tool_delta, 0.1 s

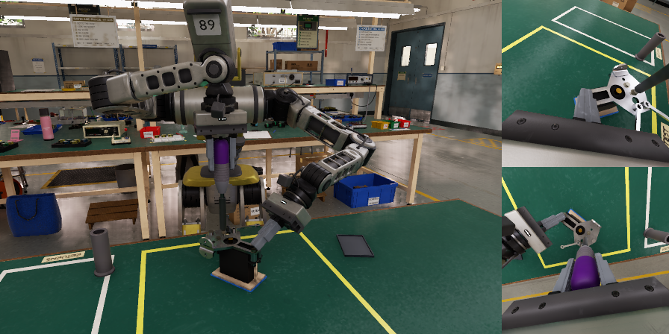R -69 202 723, 0 100 1, -96 0 -28, 36. L 14 370 658, -68 60 -43, -53 0 85, 0. Base. Camera 1234, 0 28 96, 100 1 0

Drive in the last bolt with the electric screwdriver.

R501500505500500500490 L492501505499498500500 B500500500
